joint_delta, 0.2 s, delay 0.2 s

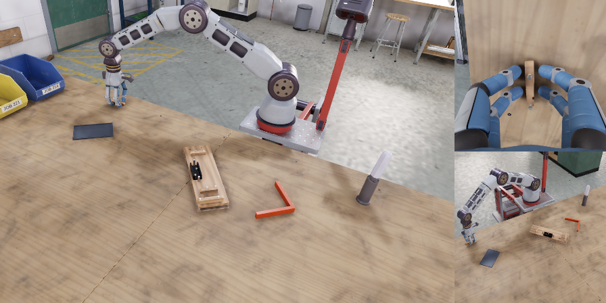R joints 72 55 66 0 59 -86, 536 -677 17, 0 0 -100, 97 24 0, 24, tips 19 -20 147, 18 20 147, -18 20 147, -18 -20 147. Torso joints 296. Base. Camera 1562 265 764, -75 -28 -59, -42 91 9

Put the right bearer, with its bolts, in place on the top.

R500503499500497500496t500503500i500497500m500498500r500502500 B500500500
